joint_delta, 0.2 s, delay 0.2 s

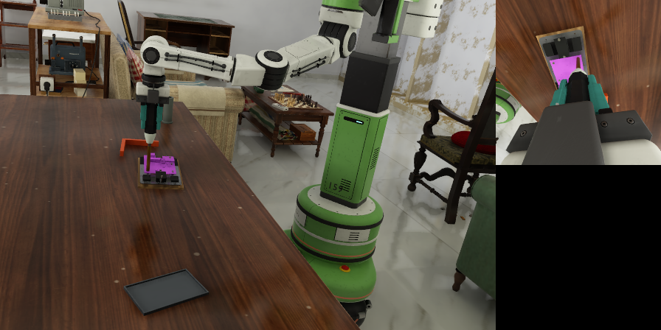R joints -1 75 73 56 -68 -95 -98, 873 -305 177, 0 0 -100, 73 -68 0, 34. Torso joints 433. Base. Camera 1898 690 629, -79 -49 -36, -56 82 13

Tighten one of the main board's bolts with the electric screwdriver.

R499497501501502502500466
